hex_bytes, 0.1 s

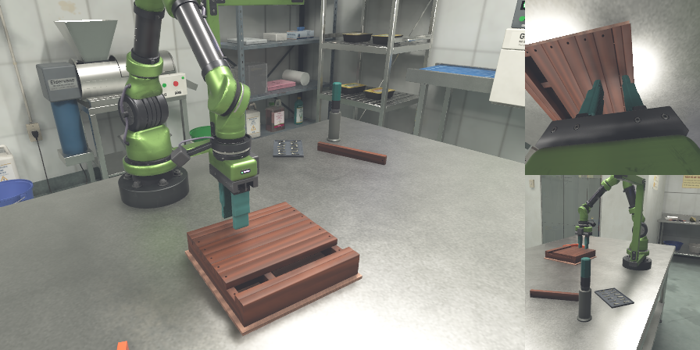R -57 352 599, 0 100 1, -52 -1 86, 35. Camera 432, -1 41 91, 100 2 0

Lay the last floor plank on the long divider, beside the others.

8008007DE80080080091F
